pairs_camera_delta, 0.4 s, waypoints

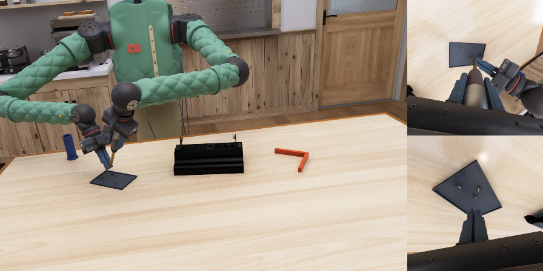R -353 112 1267, 44 90 0, 69 -34 64, 2. L -297 20 1159, -32 66 68, -79 -58 19, 31. Base. Camera 635, -8 -92 -39

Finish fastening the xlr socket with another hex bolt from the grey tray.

R: position x=+0 y=+0 z=+0 grip=-1 | L: position x=-2 y=-1 z=+1 rotation rx=-1.3 ry=+2.6 rz=+2.3 grip=-10
